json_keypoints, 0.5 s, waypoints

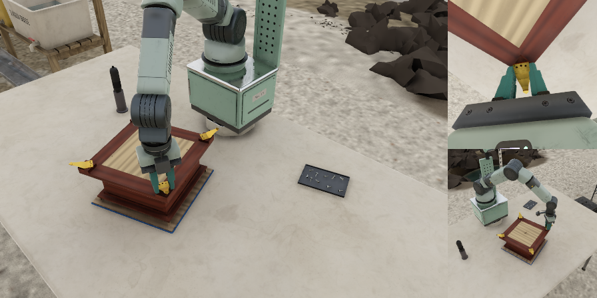R 500 220 935, 0 0 -100, -90 43 0, 28. Camera 862 762 1583, -56 -52 -64, -68 73 0
{"arm": {"points": [499.9, 219.4, 1055.1, 521.6, 209.3, 935.0, 478.1, 230.0, 935.1]}}

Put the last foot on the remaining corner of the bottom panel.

{"arm": {"points": [500.4, 221.5, 1043.0, 509.2, 217.4, 923.0, 491.2, 226.2, 923.1]}}
